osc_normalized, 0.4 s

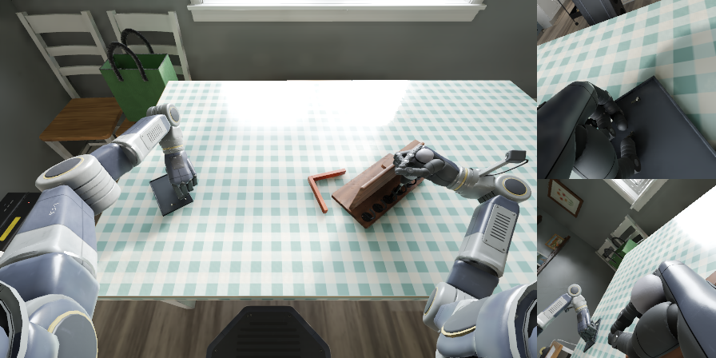R 466 -312 183, -15 99 -1, 99 15 0, 0, tips 15 22 124, 21 27 114, 6 41 75, -10 38 74, -22 37 73. L 500 284 -2, -10 14 -98, 88 48 -2, 3, tips 18 -34 106, 18 -60 108, 6 -43 74, -10 -40 65, -21 -39 59. Base. Head 0 53. Camera 108 -1 596, 60 0 -80, 0 -100 0

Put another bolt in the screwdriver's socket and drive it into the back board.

[-0.002, -0.004, -0.030, 0.000, 0.000, 0.000, 1.00, 0.000, 0.000, 0.000, 0.000, 0.000, 0.000, 0.000, 0.000, 0.000, 0.000, 0.000, 0.000, 0.000, 0.000, 0.000, 0.000, 0.000, 0.000, 0.000, 0.000, 0.000, 0.86, 0.001, 0.006, 0.005, -0.002, 0.002, -0.001, 0.000, 0.000, 0.000, 0.000, 0.000, 0.000, 0.000, 0.000, 0.000, 0.000, 0.000, 0.000, 0.000, 0.000]
